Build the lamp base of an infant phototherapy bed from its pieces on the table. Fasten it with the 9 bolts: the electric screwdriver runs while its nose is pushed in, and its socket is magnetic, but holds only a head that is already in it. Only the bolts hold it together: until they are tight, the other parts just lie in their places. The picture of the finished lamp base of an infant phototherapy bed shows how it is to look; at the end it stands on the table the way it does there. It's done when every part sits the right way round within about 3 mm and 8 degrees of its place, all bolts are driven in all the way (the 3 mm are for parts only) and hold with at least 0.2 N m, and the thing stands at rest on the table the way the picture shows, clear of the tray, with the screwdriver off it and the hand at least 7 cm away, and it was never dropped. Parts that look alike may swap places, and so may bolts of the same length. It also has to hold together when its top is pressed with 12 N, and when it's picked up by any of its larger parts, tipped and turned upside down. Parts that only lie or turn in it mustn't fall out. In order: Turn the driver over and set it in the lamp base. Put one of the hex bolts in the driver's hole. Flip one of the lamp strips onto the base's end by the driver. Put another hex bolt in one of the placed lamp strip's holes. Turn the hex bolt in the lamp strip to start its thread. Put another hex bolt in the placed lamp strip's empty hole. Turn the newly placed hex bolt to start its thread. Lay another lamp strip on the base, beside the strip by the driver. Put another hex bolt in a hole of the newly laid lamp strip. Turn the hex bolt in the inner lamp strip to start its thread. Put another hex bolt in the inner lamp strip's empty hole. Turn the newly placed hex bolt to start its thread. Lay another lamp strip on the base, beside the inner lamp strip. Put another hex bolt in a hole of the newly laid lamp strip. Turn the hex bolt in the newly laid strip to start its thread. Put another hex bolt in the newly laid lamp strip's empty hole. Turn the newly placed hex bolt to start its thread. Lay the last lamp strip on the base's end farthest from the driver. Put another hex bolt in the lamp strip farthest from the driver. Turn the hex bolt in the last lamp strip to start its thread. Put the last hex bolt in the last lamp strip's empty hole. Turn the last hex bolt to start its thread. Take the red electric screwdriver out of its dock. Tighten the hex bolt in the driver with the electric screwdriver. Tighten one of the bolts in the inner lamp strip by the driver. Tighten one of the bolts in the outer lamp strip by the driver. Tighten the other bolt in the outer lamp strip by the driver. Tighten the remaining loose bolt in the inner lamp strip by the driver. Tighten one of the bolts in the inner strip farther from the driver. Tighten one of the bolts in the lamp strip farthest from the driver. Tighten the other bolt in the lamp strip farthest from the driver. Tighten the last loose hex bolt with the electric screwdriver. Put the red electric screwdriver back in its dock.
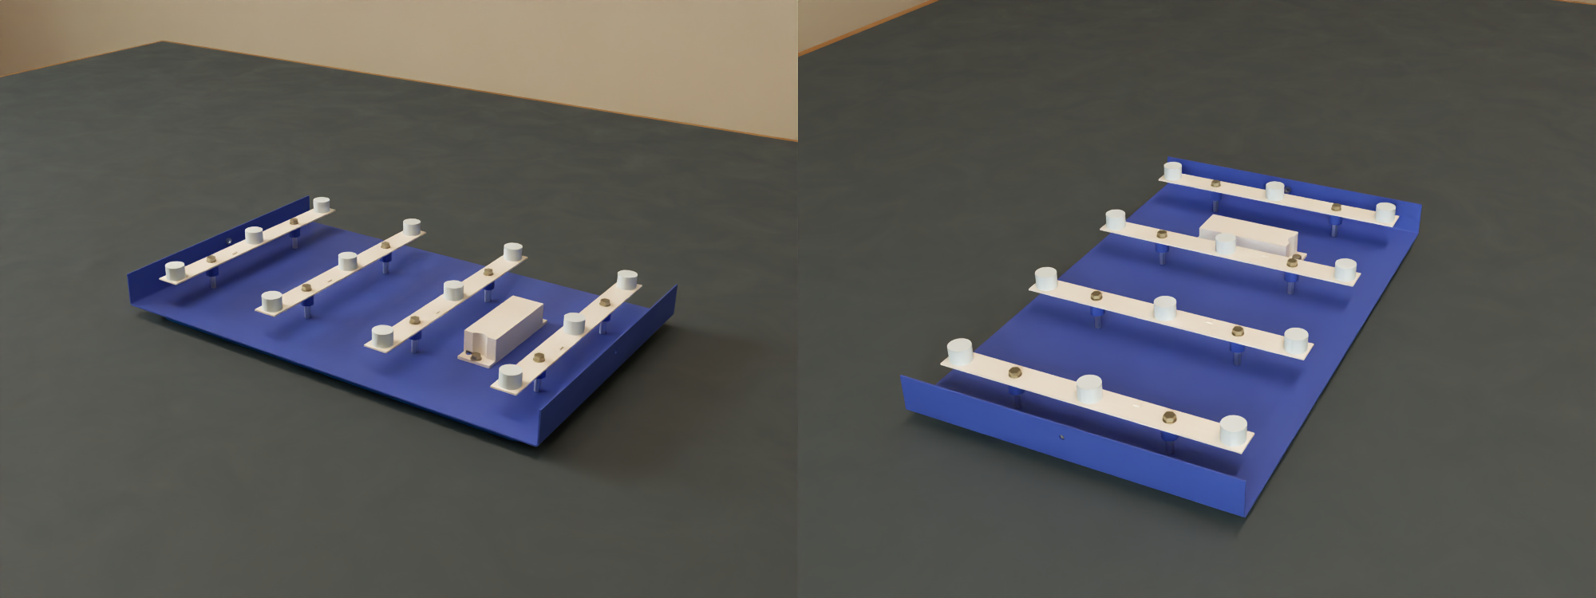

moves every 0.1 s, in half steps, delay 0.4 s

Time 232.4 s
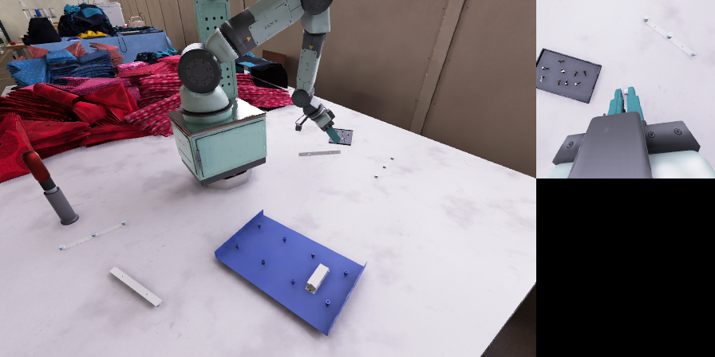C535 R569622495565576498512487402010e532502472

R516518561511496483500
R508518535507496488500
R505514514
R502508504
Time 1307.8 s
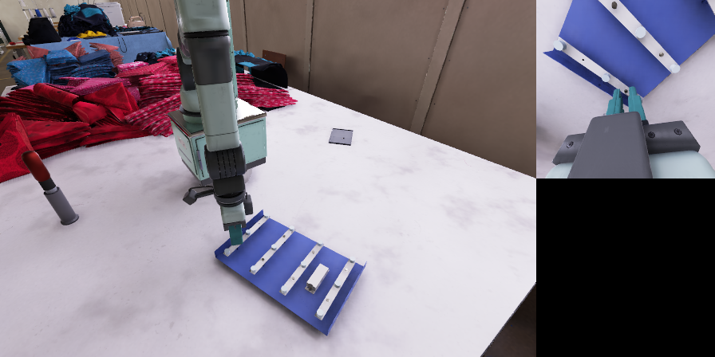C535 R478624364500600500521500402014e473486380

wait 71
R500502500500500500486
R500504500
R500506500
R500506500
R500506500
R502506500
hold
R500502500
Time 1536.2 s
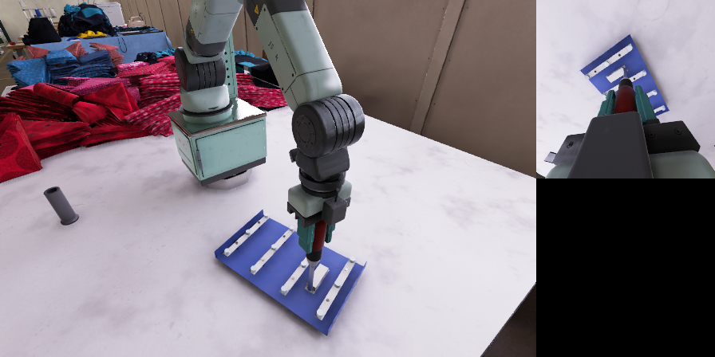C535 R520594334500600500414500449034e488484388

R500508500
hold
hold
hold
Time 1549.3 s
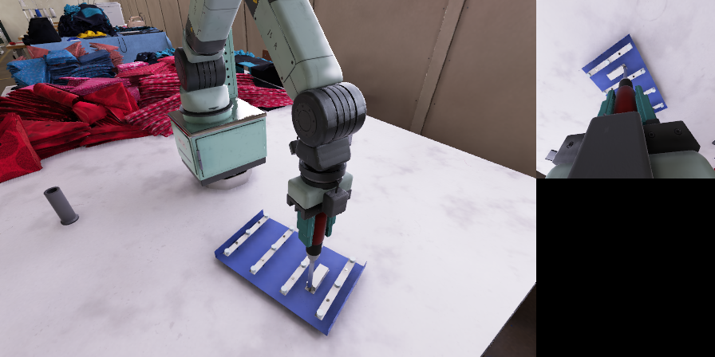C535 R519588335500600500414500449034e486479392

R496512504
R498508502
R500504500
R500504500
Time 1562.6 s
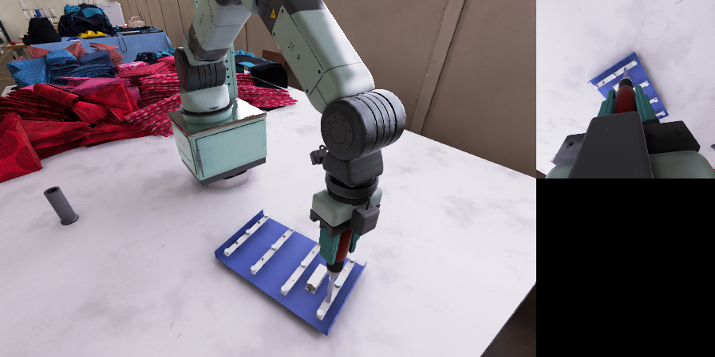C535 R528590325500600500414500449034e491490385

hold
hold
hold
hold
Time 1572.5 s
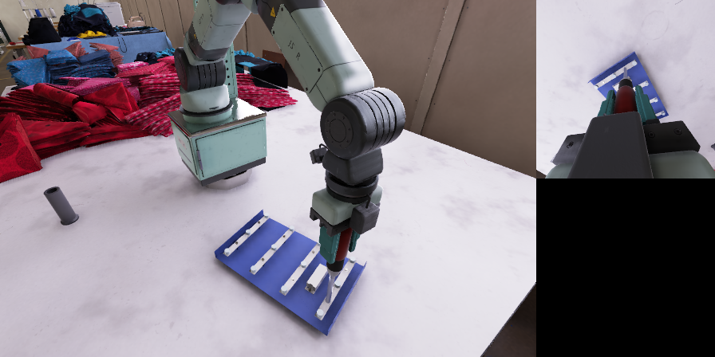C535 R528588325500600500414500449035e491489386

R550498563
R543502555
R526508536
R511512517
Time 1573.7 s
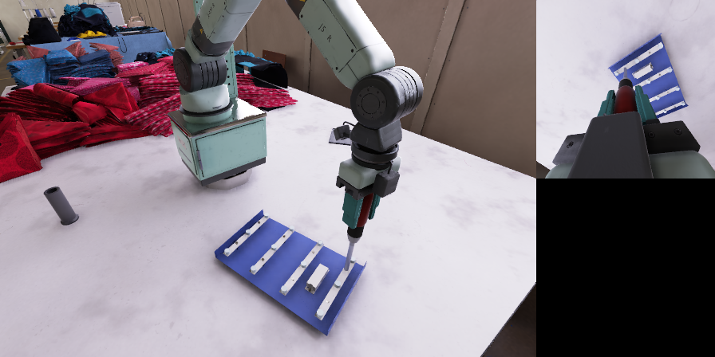C535 R541588343500600500414500449035e498484395

R500514498
R498510500
hold
hold
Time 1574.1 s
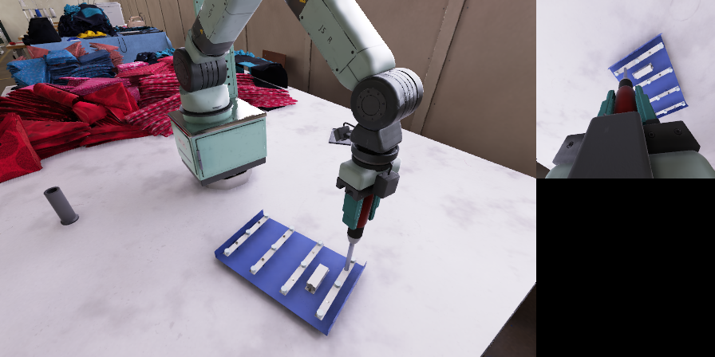C535 R541589343500600500414500449035e498485394

R500506500
hold
hold
hold
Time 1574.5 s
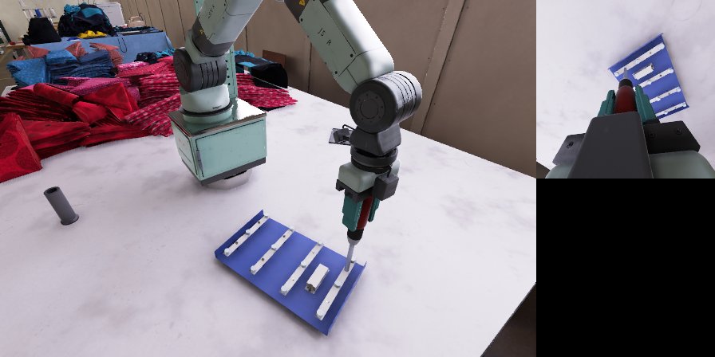C535 R541589343501600500414501449035e498485394

hold
hold
R500506502
hold
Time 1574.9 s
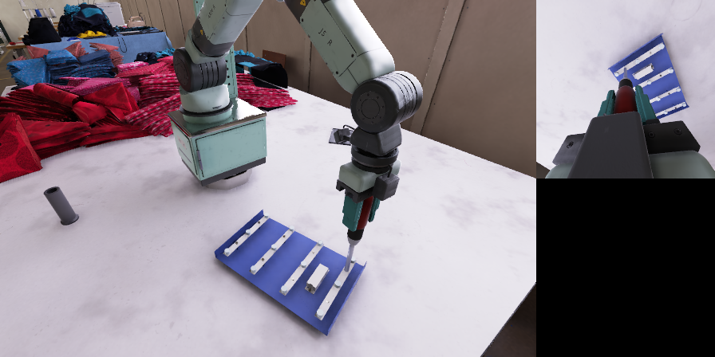C535 R541589343500600500414500449035e498485394

hold
hold
R498506500
R498508500
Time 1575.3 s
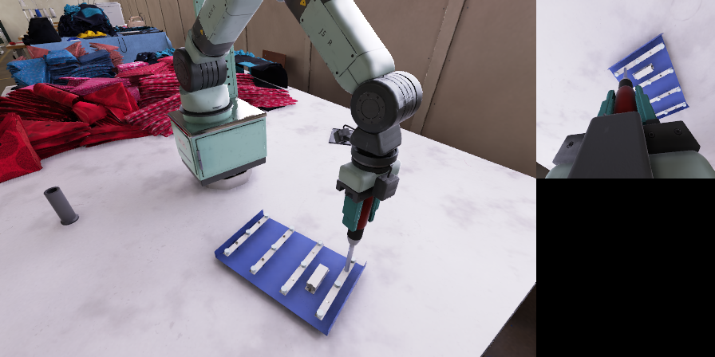C535 R541590343500600500414500449035e498485394

hold
hold
hold
R498508502
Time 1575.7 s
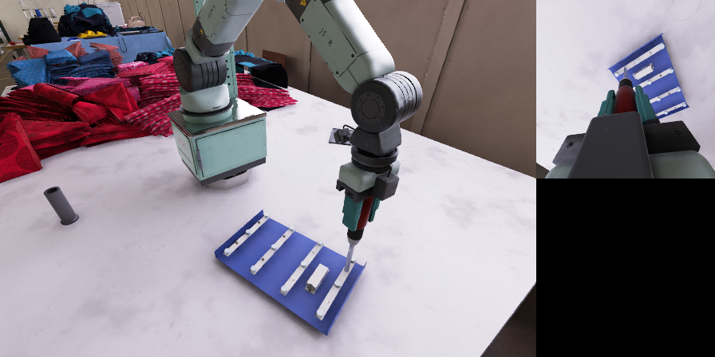C535 R541590343500600500414500449035e498485394

hold
hold
R500508500
hold
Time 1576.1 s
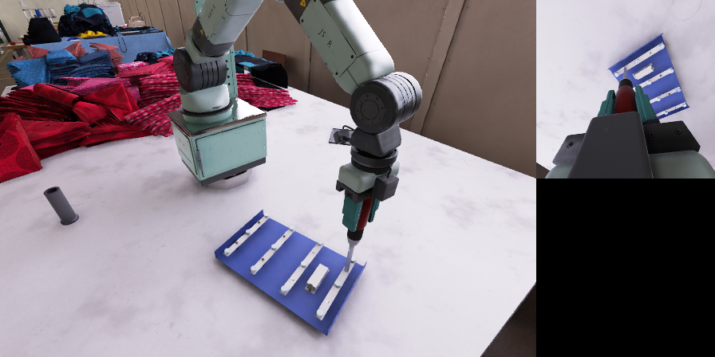C535 R541590343500600500414500449035e498485394

hold
hold
hold
hold
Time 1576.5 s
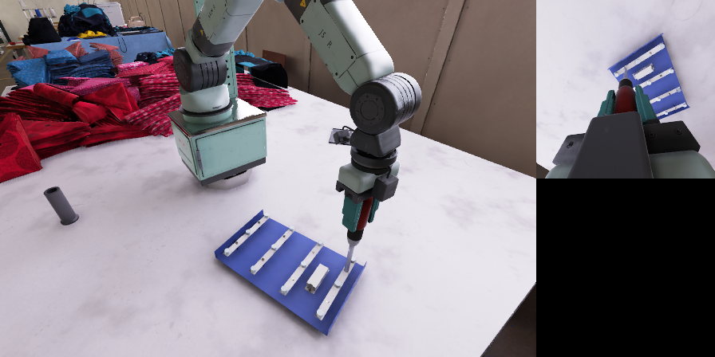C535 R541590343500600500414500449035e498485394

hold
hold
hold
R500508500
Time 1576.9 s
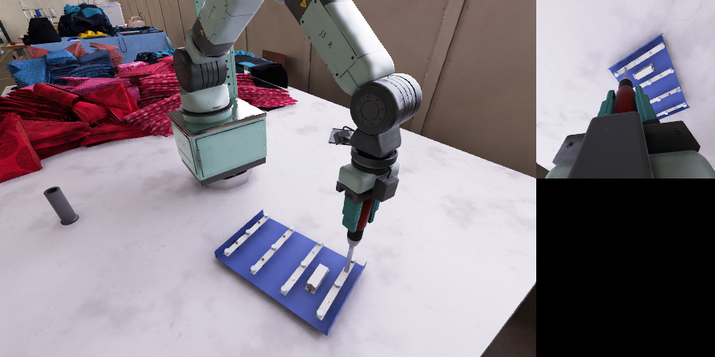C535 R541590343500600500414500449035e498485394

hold
hold
hold
hold
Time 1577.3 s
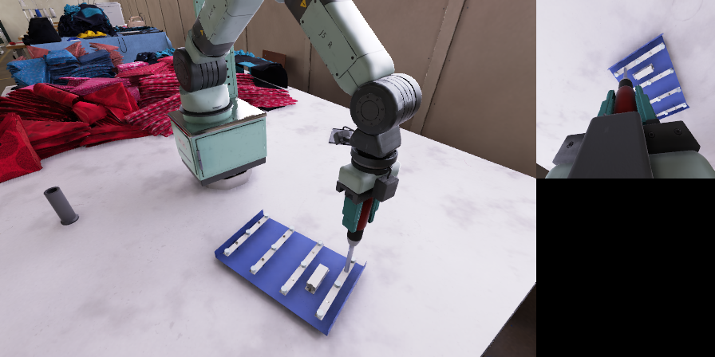C535 R541590343500600500414500449035e498485394

hold
hold
hold
hold
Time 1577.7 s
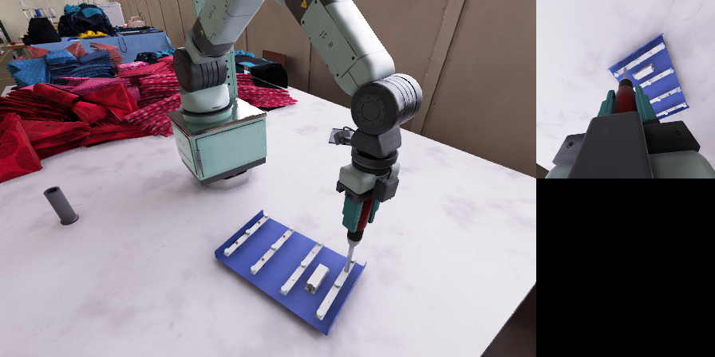C535 R542590343500600500414500449035e498485394

hold
hold
hold
hold
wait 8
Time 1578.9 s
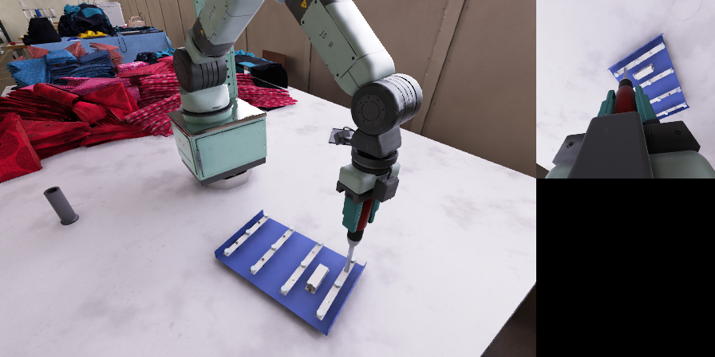C535 R542590343500600500414500449035e498485394

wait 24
R500504502
R500500500
R498492502
R494476504
R485466511
R462470528
R439486544
R427496554
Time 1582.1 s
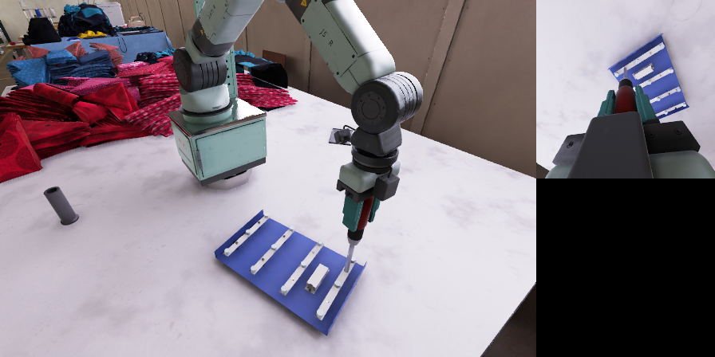C535 R541589343500600499414500449035e498484395

R437498548
R458506533
R479512517
R492514507
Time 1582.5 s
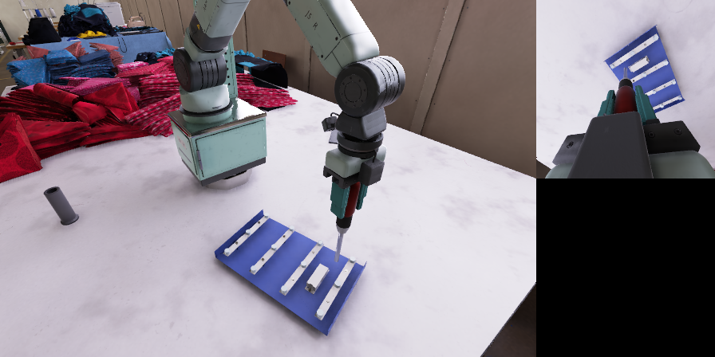C535 R534585348500600500414500449035e493477399

R498510502
R502506502
R502504500
hold
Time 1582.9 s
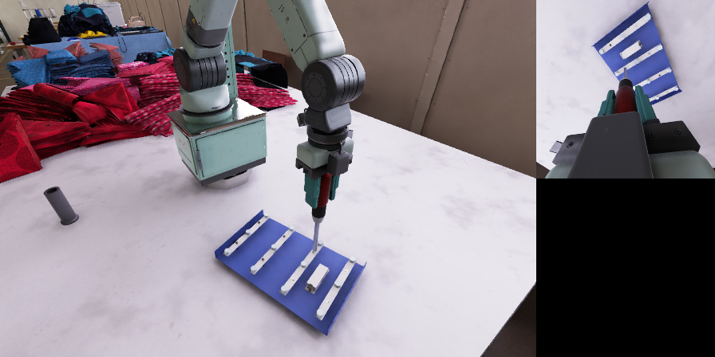C535 R525586355500600500414500449035e488472402

R500502500
R500506500
R500510500
R500510500
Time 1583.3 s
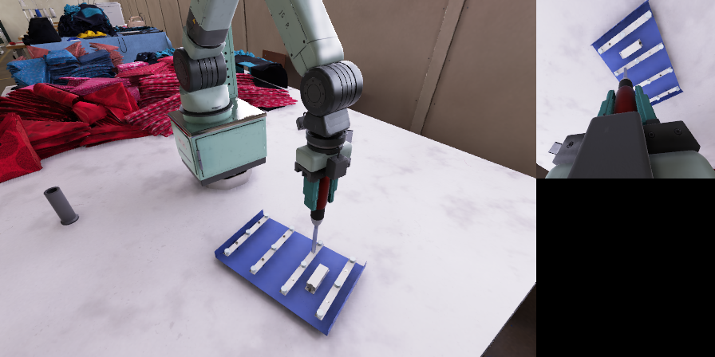C535 R525588356500600500414500449035e489472402

R500508500
hold
hold
hold
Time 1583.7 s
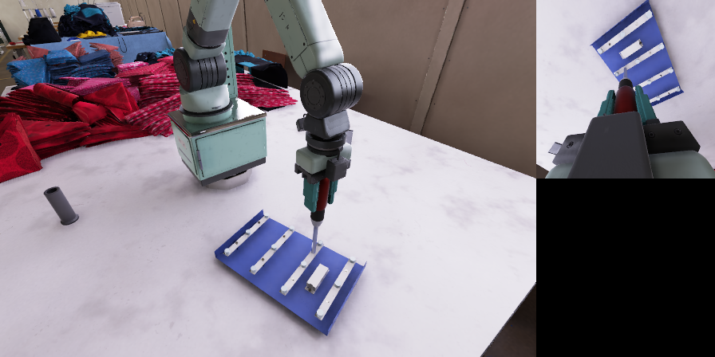C535 R525589356500600500414500449035e489473401

R500508500
hold
hold
hold
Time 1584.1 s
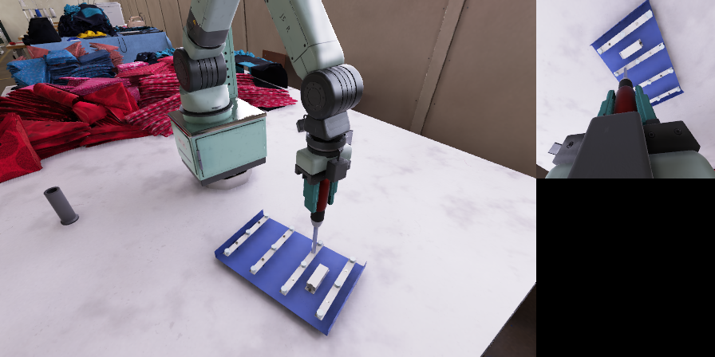C535 R525589356500600500414500449035e489473401

hold
R500506502
hold
hold
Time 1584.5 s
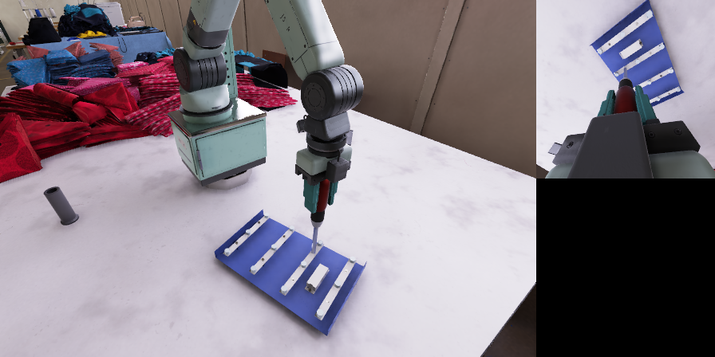C535 R525590355500600500414500449035e490473401

hold
R498508500
hold
hold
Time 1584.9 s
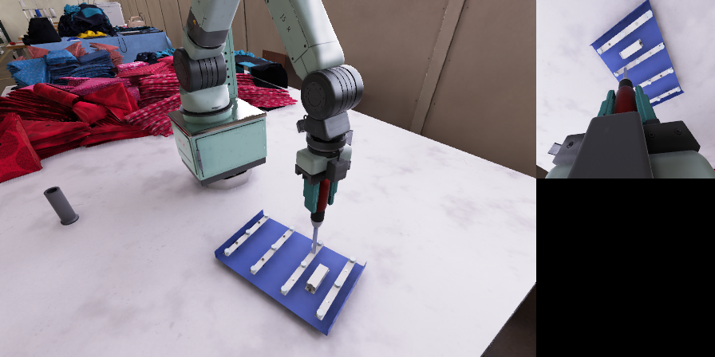C535 R525590356500600500414500449035e490473401

hold
hold
hold
hold
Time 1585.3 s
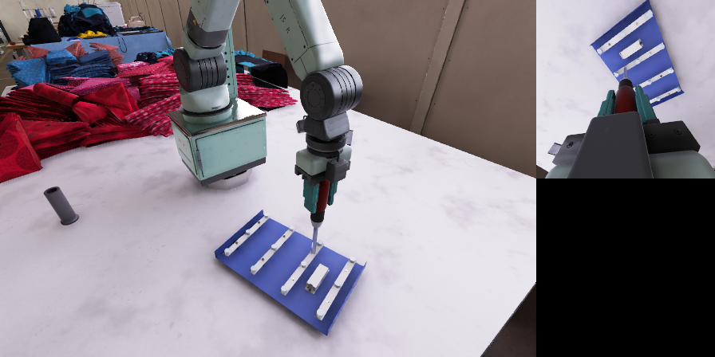C535 R525590356500600500414500449035e489473401

hold
R500508502
hold
hold
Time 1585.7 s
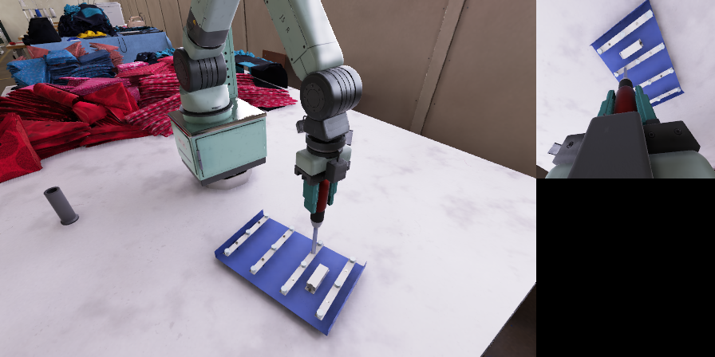C535 R525590356500600500414500449035e489473401

hold
hold
hold
hold
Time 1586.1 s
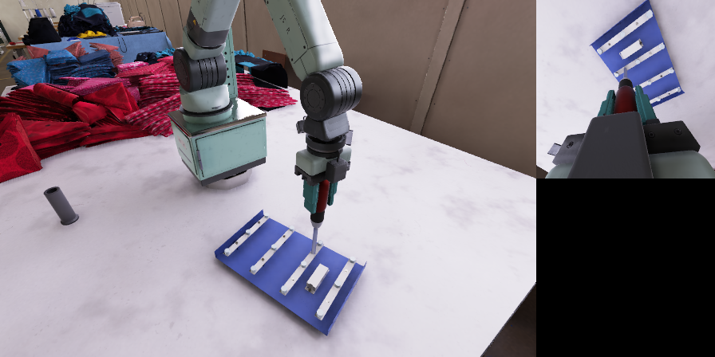C535 R525590356500600500414500449035e490473401

hold
hold
hold
R500508500
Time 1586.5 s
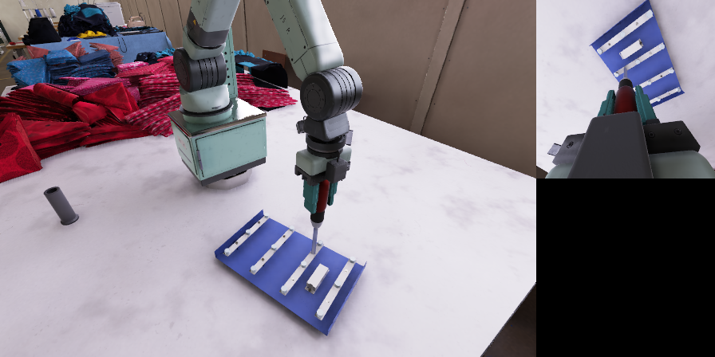C535 R525590356500600500414500449035e490473401

hold
hold
hold
hold
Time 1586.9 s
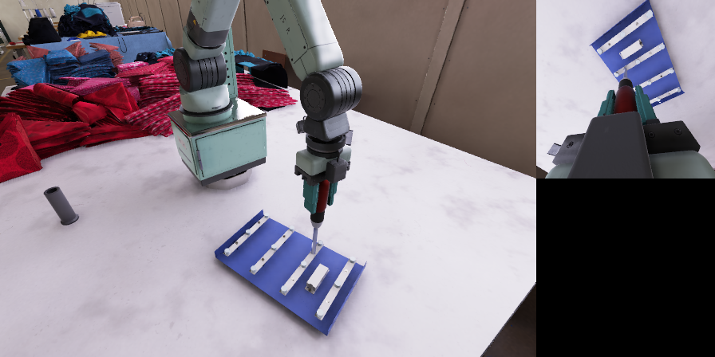C535 R525590356500600500414500449035e490473401

hold
hold
hold
hold
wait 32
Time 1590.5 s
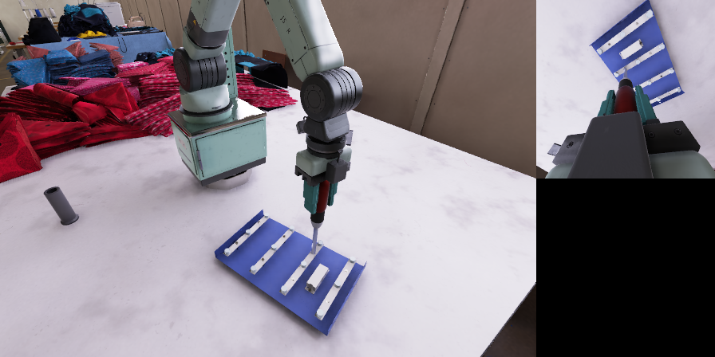C535 R525590356500600500414500449035e490474401

hold
R500506502
R500500500
R498490502
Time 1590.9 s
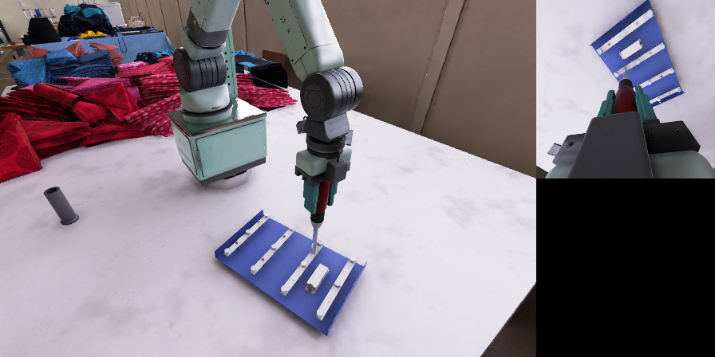C535 R525590356500600500414500449035e490474401

R494476504
R483468513
R460472530
R439488546
R430496554
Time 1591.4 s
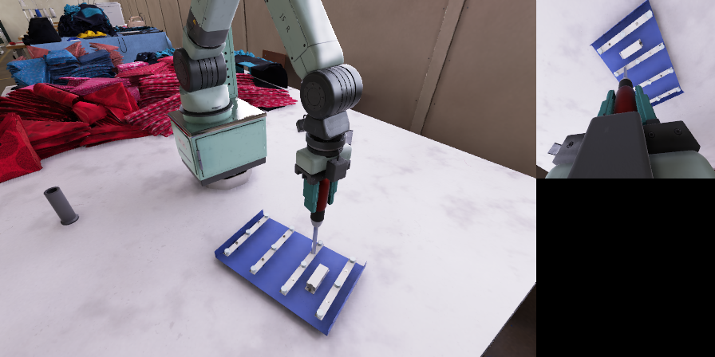C535 R524588356500600499414500449035e489472402

R437498550
R456506533
R479514517
R494514506
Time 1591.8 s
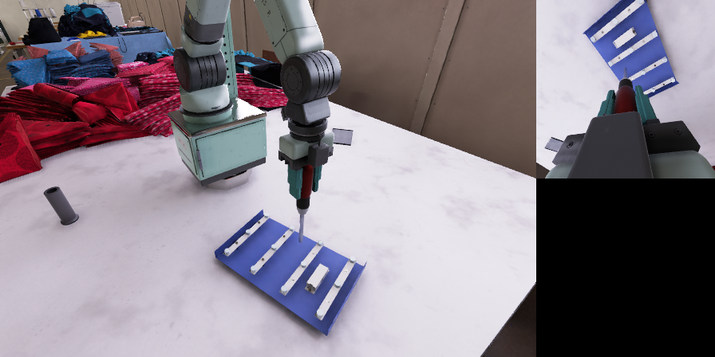C535 R516585363500600500414500449035e484467406

R498508500
R500504500
R500504500
R500504500
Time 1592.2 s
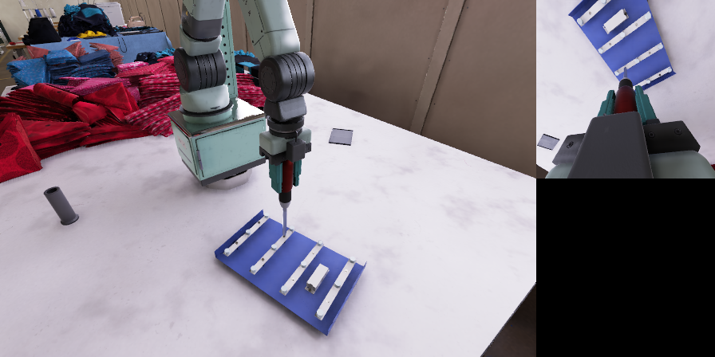C535 R508587369500600500414500449035e480463410

R500506500
R500512500
R500516500
hold
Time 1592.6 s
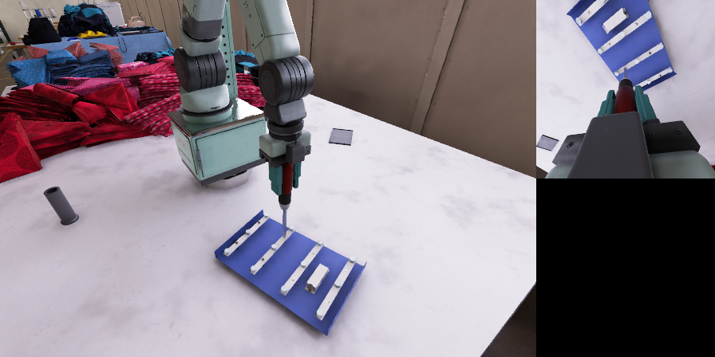C535 R508588369500600500414500449035e480464409

hold
R500506500
hold
hold
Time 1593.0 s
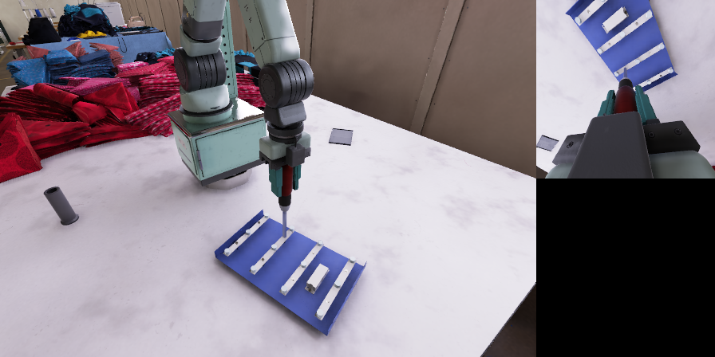C535 R508590369500600500414500449035e480465408

R500508500
hold
hold
hold
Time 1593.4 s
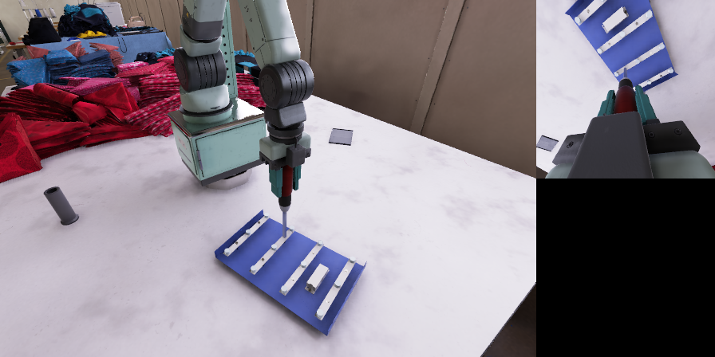C535 R508590369500600500414500449035e481465408

hold
hold
hold
hold
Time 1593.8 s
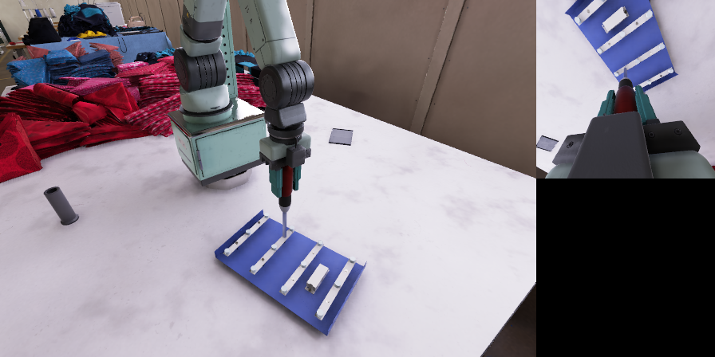C535 R508590369500600500414500449035e481465408

hold
hold
R500508500
hold
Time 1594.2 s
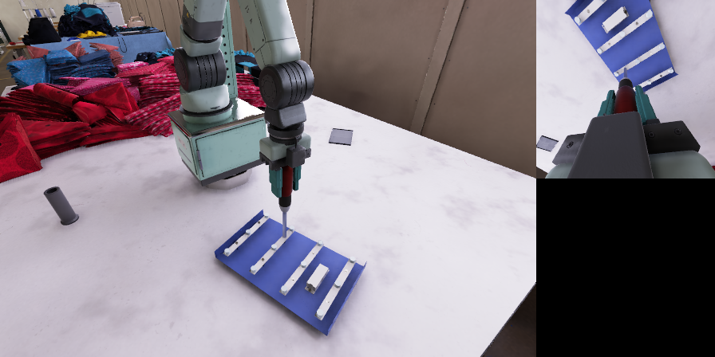C535 R508590369500600500414500449035e481465408

hold
hold
hold
hold
